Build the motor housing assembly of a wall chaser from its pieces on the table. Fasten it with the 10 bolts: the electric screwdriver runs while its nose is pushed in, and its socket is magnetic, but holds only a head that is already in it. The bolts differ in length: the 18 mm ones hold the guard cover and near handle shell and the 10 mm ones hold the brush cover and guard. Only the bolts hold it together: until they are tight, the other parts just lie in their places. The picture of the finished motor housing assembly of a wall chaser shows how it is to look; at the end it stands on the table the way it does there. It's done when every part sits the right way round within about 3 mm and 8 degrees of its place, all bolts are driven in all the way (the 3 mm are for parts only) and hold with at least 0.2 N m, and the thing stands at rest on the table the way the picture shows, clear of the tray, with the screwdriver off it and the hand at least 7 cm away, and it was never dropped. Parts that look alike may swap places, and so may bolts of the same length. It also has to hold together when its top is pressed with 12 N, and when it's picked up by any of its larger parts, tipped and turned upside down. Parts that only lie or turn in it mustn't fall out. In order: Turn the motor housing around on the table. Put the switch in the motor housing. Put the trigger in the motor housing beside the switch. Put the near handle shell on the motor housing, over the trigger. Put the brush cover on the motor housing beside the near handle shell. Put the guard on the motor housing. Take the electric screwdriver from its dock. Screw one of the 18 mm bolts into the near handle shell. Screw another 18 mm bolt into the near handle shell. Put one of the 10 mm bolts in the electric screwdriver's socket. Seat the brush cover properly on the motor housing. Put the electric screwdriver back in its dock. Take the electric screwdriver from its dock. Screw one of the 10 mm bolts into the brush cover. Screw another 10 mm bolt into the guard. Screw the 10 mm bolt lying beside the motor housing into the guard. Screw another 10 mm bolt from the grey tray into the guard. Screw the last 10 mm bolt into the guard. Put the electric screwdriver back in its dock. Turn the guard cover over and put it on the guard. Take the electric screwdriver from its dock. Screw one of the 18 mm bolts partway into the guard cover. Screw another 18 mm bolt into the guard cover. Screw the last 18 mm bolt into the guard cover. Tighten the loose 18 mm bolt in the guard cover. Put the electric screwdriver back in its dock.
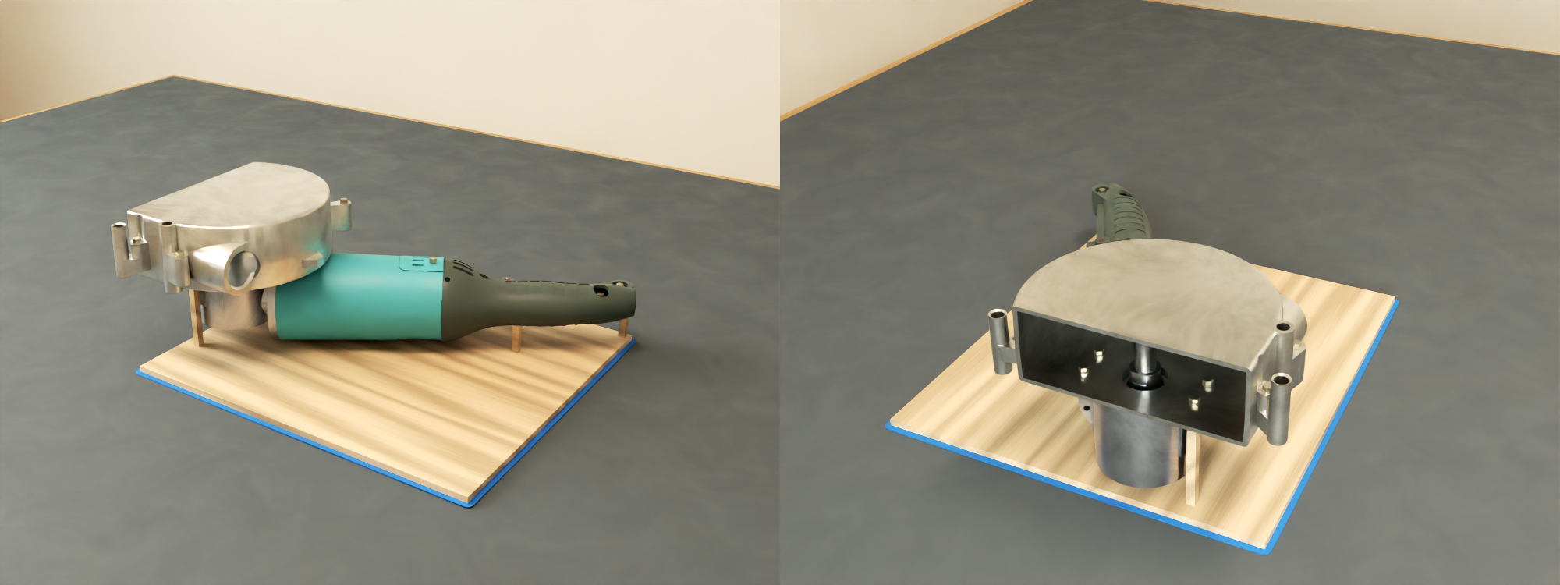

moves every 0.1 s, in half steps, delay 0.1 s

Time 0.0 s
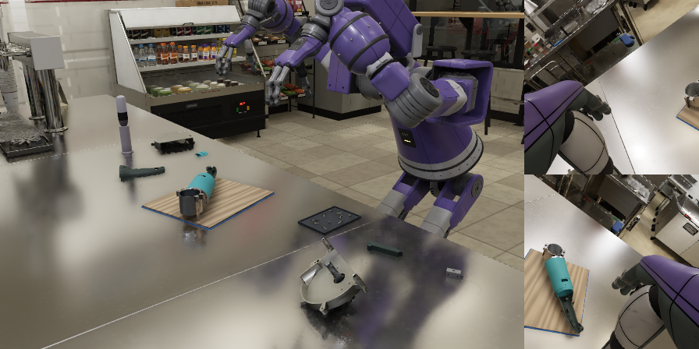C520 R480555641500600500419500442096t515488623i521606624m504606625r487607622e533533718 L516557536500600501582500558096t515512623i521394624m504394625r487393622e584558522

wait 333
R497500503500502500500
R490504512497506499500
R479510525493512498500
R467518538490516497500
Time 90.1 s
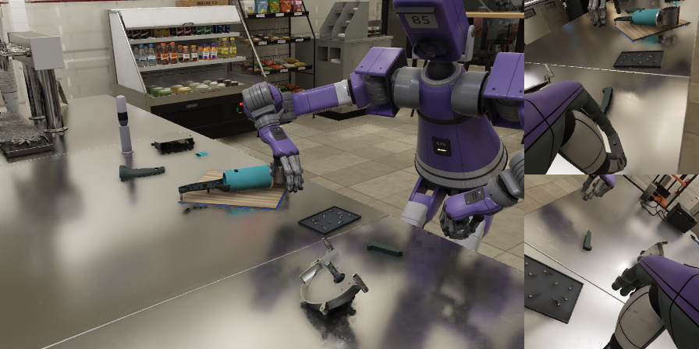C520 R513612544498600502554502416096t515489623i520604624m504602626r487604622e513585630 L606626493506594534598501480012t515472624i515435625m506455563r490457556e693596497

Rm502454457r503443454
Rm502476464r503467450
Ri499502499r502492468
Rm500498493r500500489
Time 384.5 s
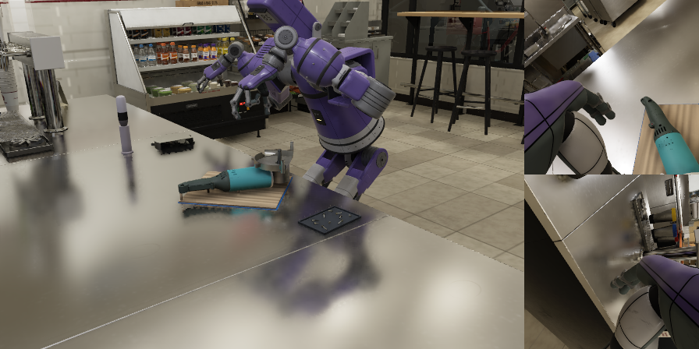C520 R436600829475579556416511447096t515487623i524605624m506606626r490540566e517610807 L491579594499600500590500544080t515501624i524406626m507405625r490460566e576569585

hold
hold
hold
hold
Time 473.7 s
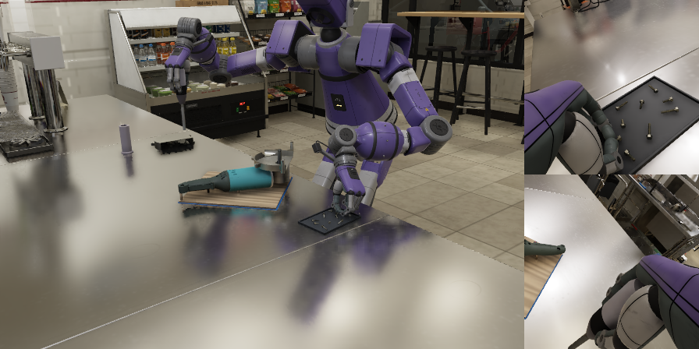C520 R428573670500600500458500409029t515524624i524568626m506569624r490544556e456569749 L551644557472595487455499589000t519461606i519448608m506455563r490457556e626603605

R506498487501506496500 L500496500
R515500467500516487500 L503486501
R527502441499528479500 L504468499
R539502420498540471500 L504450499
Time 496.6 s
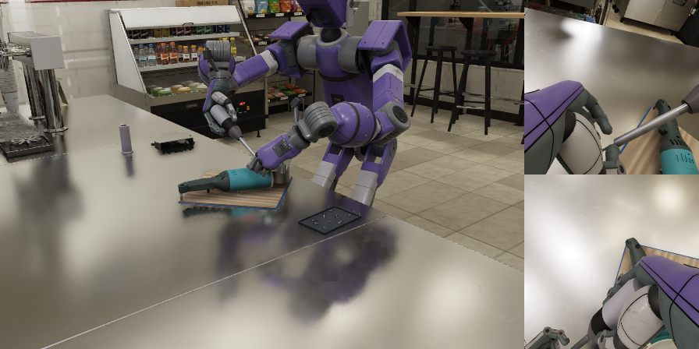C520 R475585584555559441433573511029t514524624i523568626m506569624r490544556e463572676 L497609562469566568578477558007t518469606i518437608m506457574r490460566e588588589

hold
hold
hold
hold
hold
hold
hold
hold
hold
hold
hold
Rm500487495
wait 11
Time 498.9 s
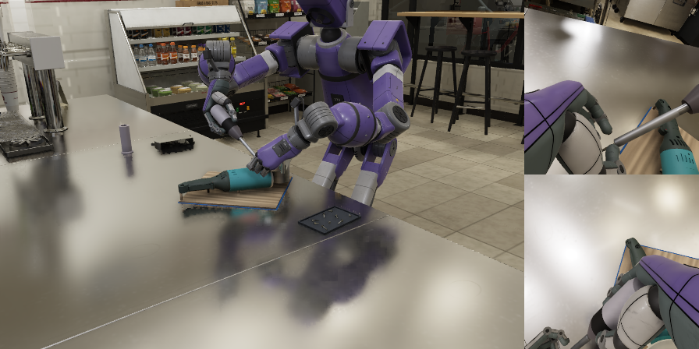C520 R475585584555559441433573511029t514524624i523568626m506569624r490544556e463572676 L497609562469566568578477558007t518469606i518437608m506457574r490460566e588588589

hold
hold
hold
hold
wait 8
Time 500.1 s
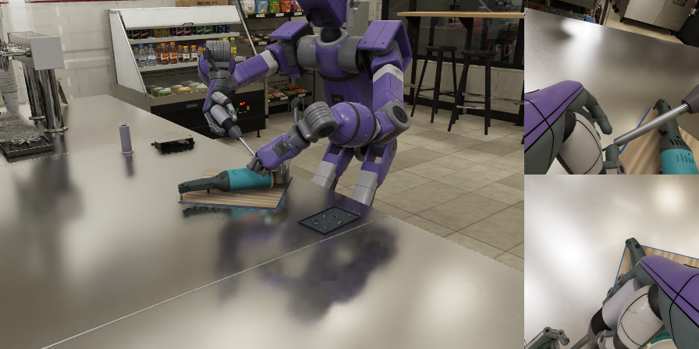C520 R475585584555559441433573511029t514524624i523568626m506569624r490544556e463572676 L497609562469566568578477558007t518469606i518437608m506457574r490460566e588588589

hold
hold
hold
hold
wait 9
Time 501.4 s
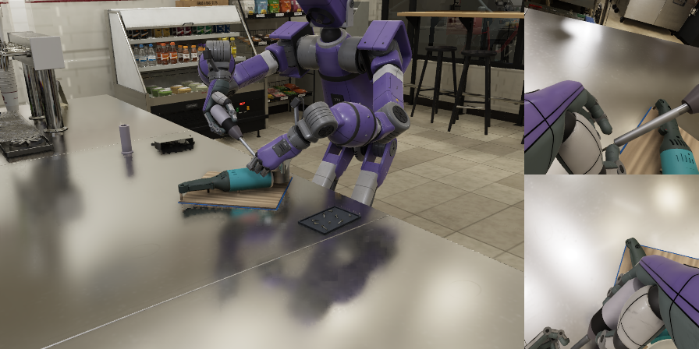C520 R475585584555559441433573511029t514524624i523568626m506569624r490544556e463572676 L497609562469566568578477558007t518469606i518437608m506457574r490460566e588588589

hold
hold
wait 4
R499496503 L502498499
R493490509 L504492492
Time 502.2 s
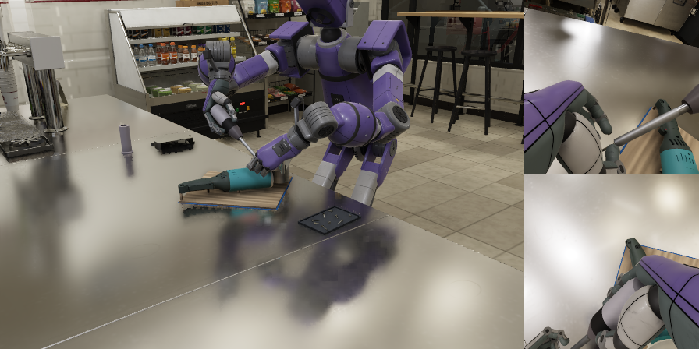C520 R475585584555559441433573511029t514524624i523568626m506569624r490544556e463572676 L497609562469566568578477558007t518469606i518437608m506457574r490460566e588588589

R484484514501496502500 L509484484
R471480515500484511500 L513480476
R464480511497470520500 L519484472498502501500i500501500
R461484504495458527500 L532494471492506501500t500497499i500504498m500500499r500500499
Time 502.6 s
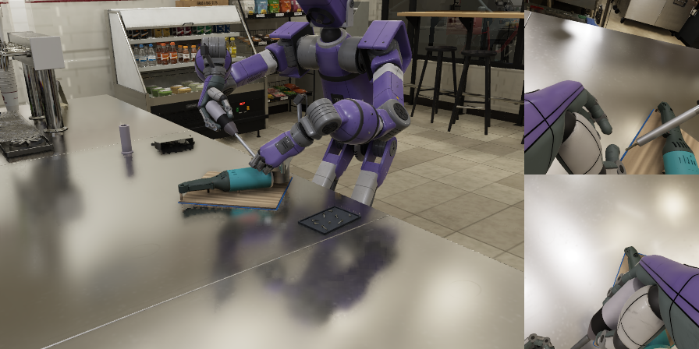C520 R470582586556562445428570505029t514524624i523568626m506569624r490544556e461570678 L499605559469566568578477558007t518469606i518437608m506457574r490460566e588586588

R463492499496452531500 L545508477485508499500t501492497i501508496m500500497r500500497
R464496494495450534500 L551522488482512498500t501488495i502511495m500500497
R466496493495452534500 L550528497480514499500t500502501i500498501m500500499r500500499
R464496494495450534500 L550532497480514499500i499494503m500500502r500500503
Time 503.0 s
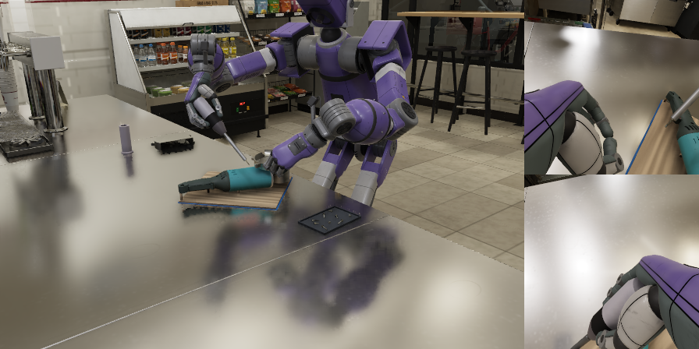C520 R461581586556576466417548471029t514524624i523568626m506569624r490544556e459565679 L510609554475575561583484554000t518460603i519445605m506457571r490460563e595586587

R466494495495450534500 L549532495480514499500
R467492497493450534500e492480507 L549534495481514501500m500500502
R470492498495450534500 L547534495481514501500m500499502
R468494499495450534500 L549532495478514499500
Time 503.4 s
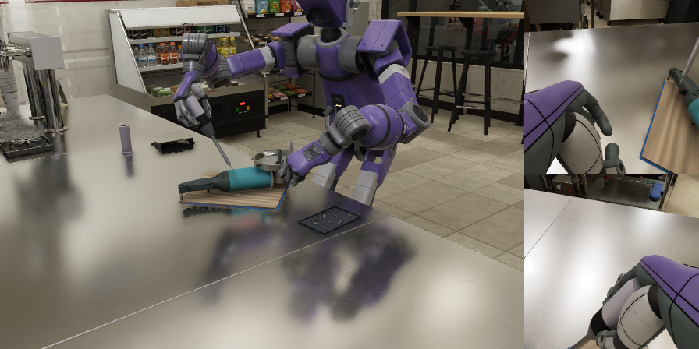C520 R455581586547586481423529443029t514524624i523568626m506569624r490544556e458562679 L520616553480582553587491548004t518467606i518439607m506457573r490460566e602588588

R470494498495448534500 L550532497478514499500
R468496499495450534500 L548534497480514499500
R465496498495450534500 L548538497480516499500
R468496499495450534500 L547536495480514499500
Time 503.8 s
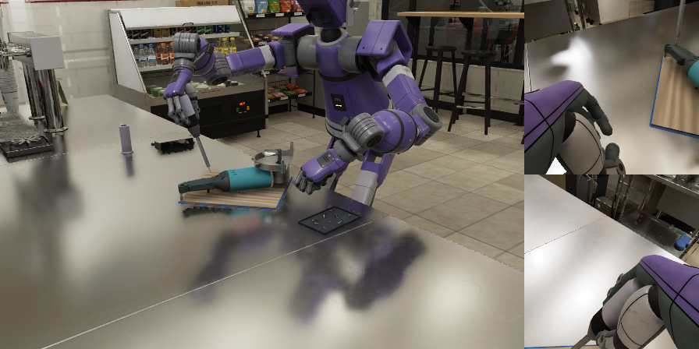C520 R447581586528596492446509416029t514524624i523568626m506569624r490544556e458559679 L531624552486590541592497539005t518467606i518439607m506456575r490460566e611590591

R472498500495450532500 L543534495482512498500
R475504501496456529500 L533532496487510498500
R477510500496464525500 L523530498492506501500
R487518500497480514500 L510528498
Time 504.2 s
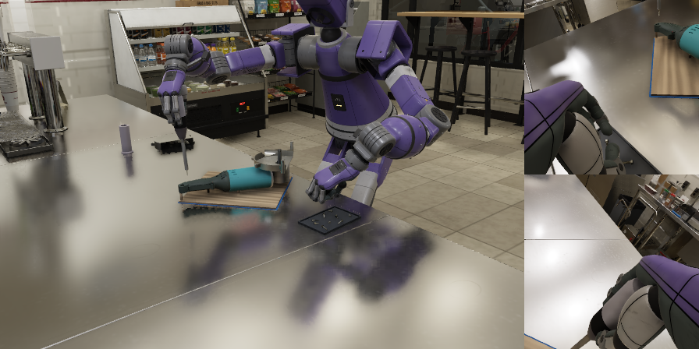C520 R439582586506600495480496402029t515524624i523568626m506569624r490544556e457559680 L540632550489595530595501531005t518467606i518439607m506456575r490460566e619592594

R496518501 L502522499
R500512500m500488496 L498510501
R500506500
hold
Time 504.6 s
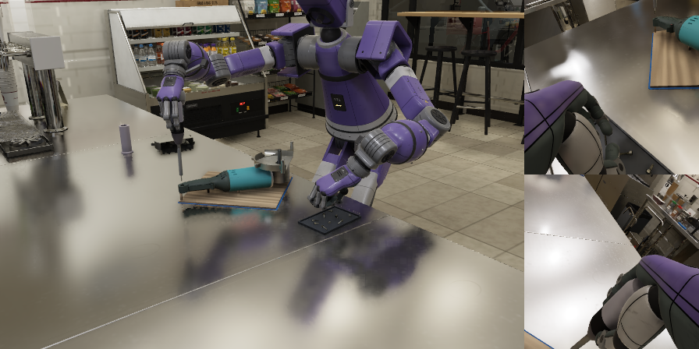C520 R438585586504600494483495402029t515524624i523568626m506569624r490544556e457561680 L540635550489595530595501531005t518467606i518439607m506456575r490460566e619593594

R502500499
hold
hold
hold
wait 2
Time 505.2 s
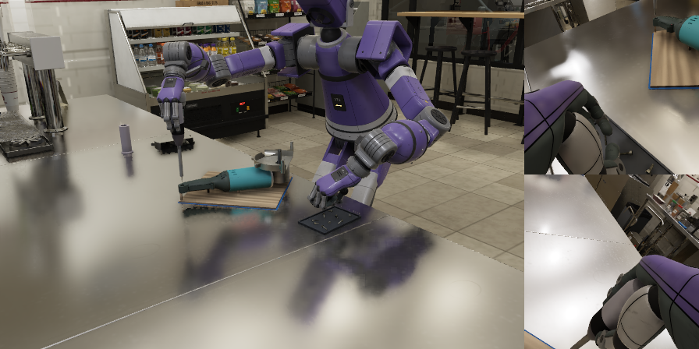C520 R439586586504600494483495402029t515524624i523568626m506569624r490544556e457561680 L540635550489595530595501531005t518467606i518439607m506456575r490460566e619593594

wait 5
Rt502528491
hold
Ri498482494
hold
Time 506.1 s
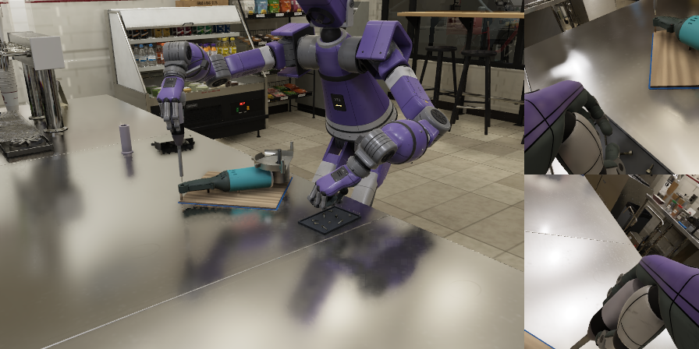C520 R439586586504600494483495402029t515524624i523568626m506569624r490544556e457561680 L540635550489595530595501531005t518467606i518439607m506456575r490460566e619593594

hold
hold
hold
hold
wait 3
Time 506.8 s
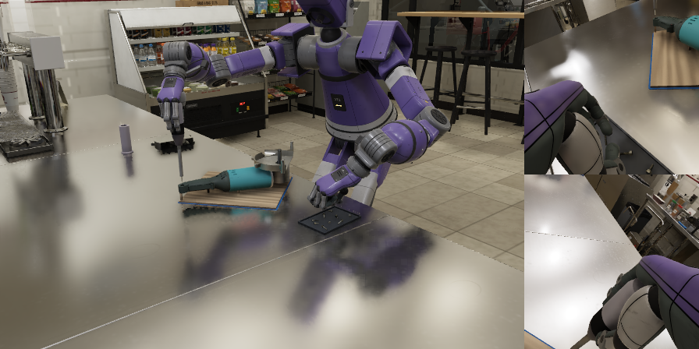C520 R439586586504600494483495402029t514524624i523568626m506569624r490544556e457561680 L540635550489595530595501531005t518467606i518439607m506456575r490460566e619593594

hold
hold
hold
hold
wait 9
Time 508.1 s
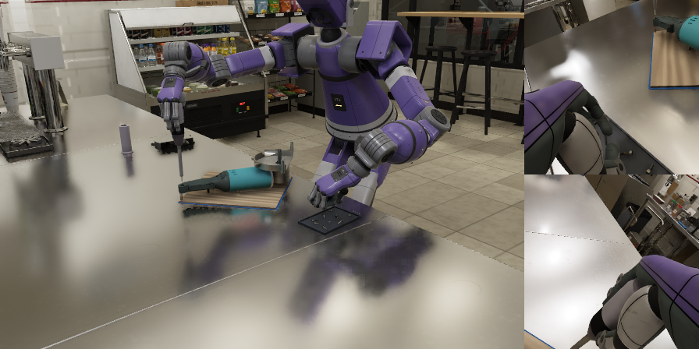C520 R439586586504600494483495402029t514524624i523568626m506569624r490544556e457561680 L540635550489595530595501531005t518467606i518439607m506456575r490460566e619593594

hold
hold
hold
hold
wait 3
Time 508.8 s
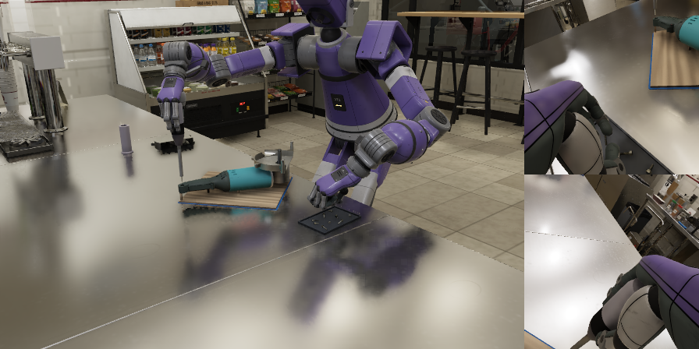C520 R439586586504600494483495402029t514524624i523568626m506569624r490544556e457561680 L540635550489595530595501531005t518467606i518439607m506456575r490460566e619593594

hold
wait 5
R500498500
R498502501
R499506503
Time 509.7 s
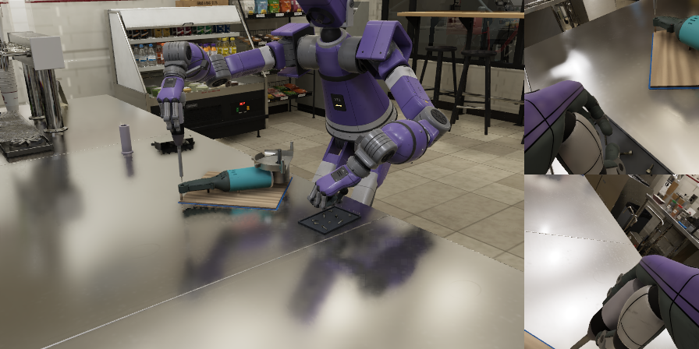C520 R438586586504600494483495402029t514524624i523568626m506569624r490544556e457561680 L540635550489595530595501531005t518467606i518439607m506456575r490460566e619593594

R499508503
R500508500
R500506500
R500504500
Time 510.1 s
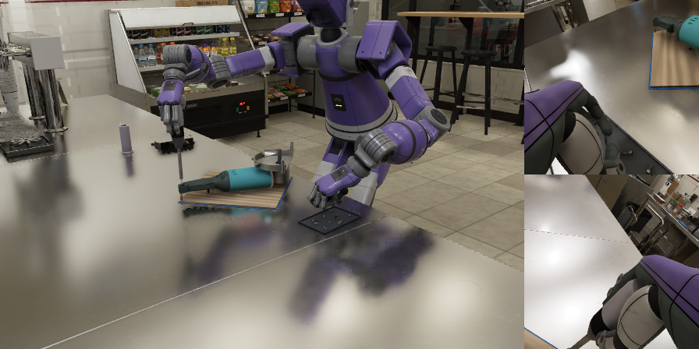C520 R438588586504600494483495402029t514524624i523568626m506569624r490544556e457562681 L540635550489595530595501531005t518467606i518439607m506456575r490460566e619593594

hold
hold
R503498501
hold
R500498500
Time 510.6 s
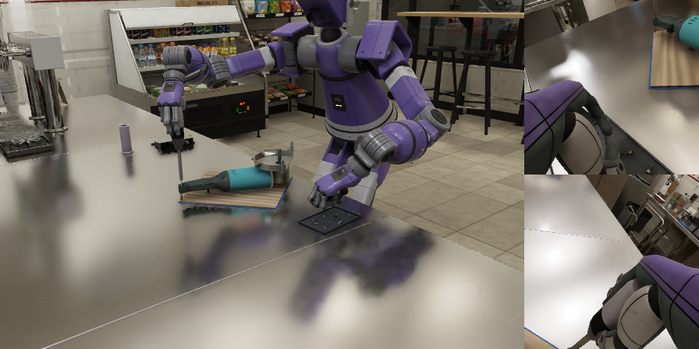C520 R438589586504600494483495402029t514524624i523568626m506569624r490544556e457563681 L540635550489595530595501531005t518467606i518439607m506456575r490460566e619593594

hold
hold
hold
Rt503528491
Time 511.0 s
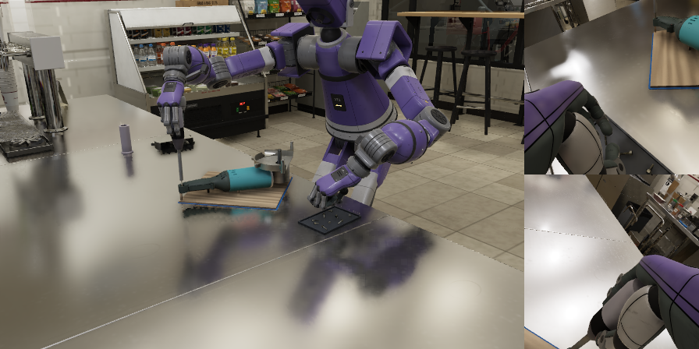C520 R438589586504600494483495402029t514524624i523568626m506569624r490544556e457563681 L540635550489595530595501531005t518467606i518439607m506456575r490460566e619593594

hold
hold
hold
hold
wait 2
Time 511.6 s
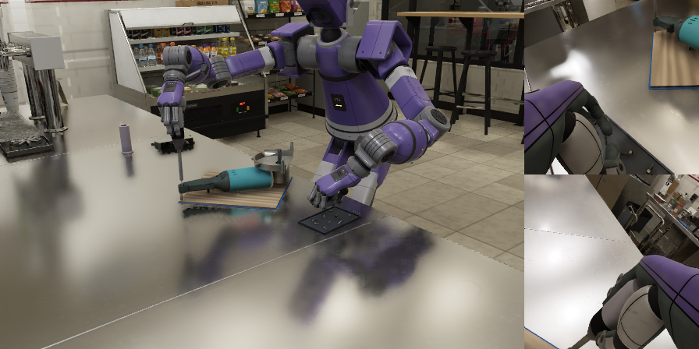C520 R438589586504600494483495402029t514524624i523568626m506569624r490544556e457563681 L540635550489595530595501531005t518467606i518439607m506456575r490460566e619593594

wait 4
R501498502
R501500502
R500502500
hold
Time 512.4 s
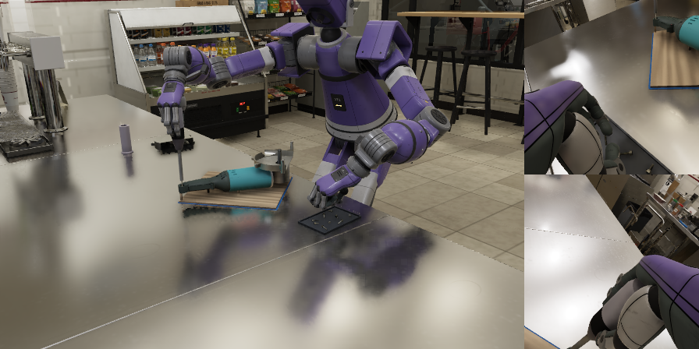C520 R438589586504600494483495402029t514524624i523568626m506569624r490544556e457563681 L540635550489595530595501531005t518467606i518439607m506456575r490460566e619593594

R500500500
R501500502
R501500502
R500502500
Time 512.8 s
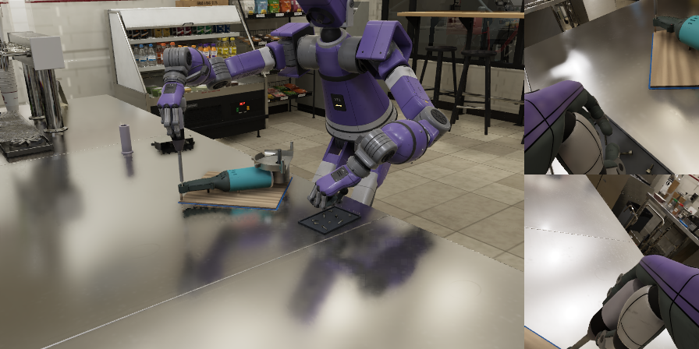C520 R438590586504600495483495402029t514524624i523568626m506569624r490544556e457563681 L540635550489595530595501531005t518467606i518439607m506456575r490460566e619593594

R500504500e497496503
R500504500
R500502500
R502504499
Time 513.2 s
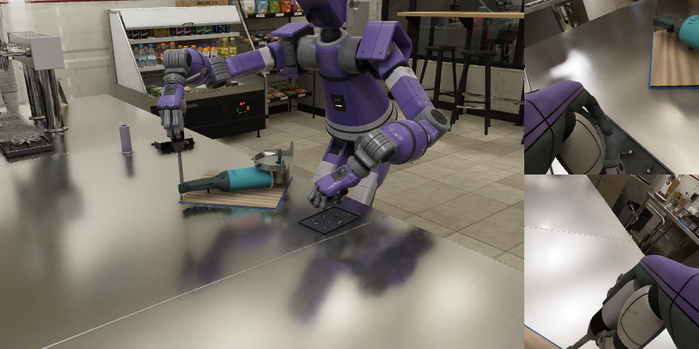C520 R438591586504600494483495402029t514524624i523568626m506569624r490544556e457563682 L540635550489595530595501531005t518467606i518439607m506456575r490460566e619593594

R502504499
hold
R500498500
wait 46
R500502500
R500506500
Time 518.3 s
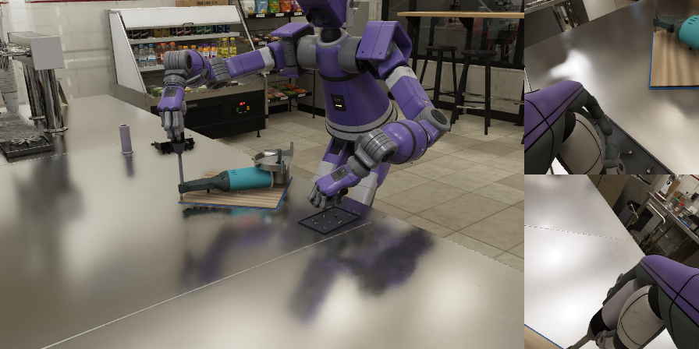C520 R438592586504600494483495402029t514524624i523568626m506569624r490544556e457564682 L540635550489595530595501531005t518467606i518439607m506456575r490460566e619593594

R500510500
R500512500
R500512500
hold
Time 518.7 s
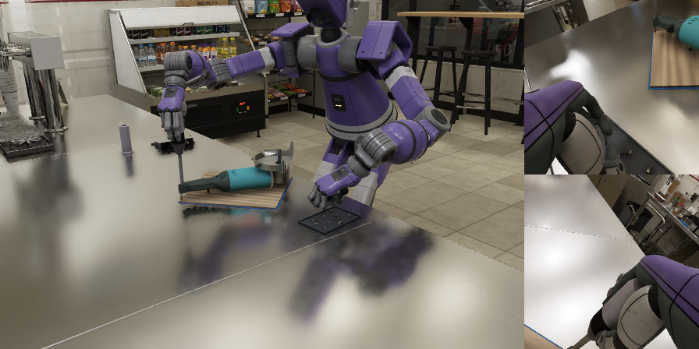C520 R438593586504600494483495402029t514524624i523567626m506569624r490544556e457564682 L540635550489595530595501531005t518467606i518439607m506456575r490460566e619593594

R498510501
R498512501
hold
R501512502
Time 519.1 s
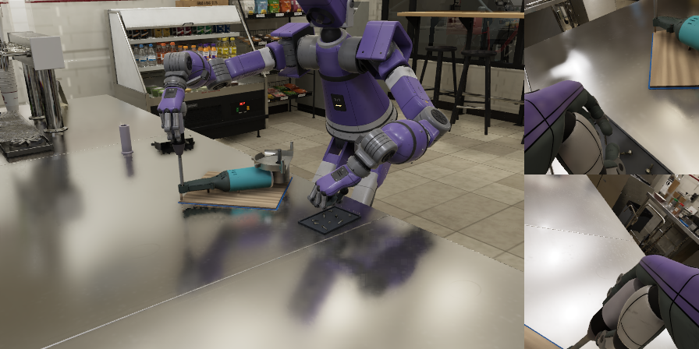C520 R438593586504600494483495402029t514524624i523567626m506569624r490544556e457564682 L540635550489595530595501531005t518467606i518439607m506456575r490460566e619593594

hold
R498514501
hold
Ri498482494
